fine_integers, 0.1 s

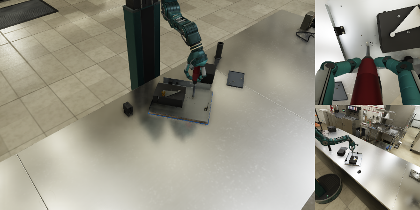R 530 -181 153, 2 1 -100, -99 12 -2, 28, tips 0 -23 152, 20 12 151, -19 11 152. Base. Camera 1154 -1002 932, -54 48 -69, 67 74 0
53010,-18097,15349,-20695,23333,-41,2825,0,-2252,15165,2017,1164,15132,-1859,1073,15161,0,0,0

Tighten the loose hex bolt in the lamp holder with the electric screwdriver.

53047,-18115,15318,-20686,23325,-42,1350,200,250,13859,-1582,115,12978,1339,274,13362,-3,0,1
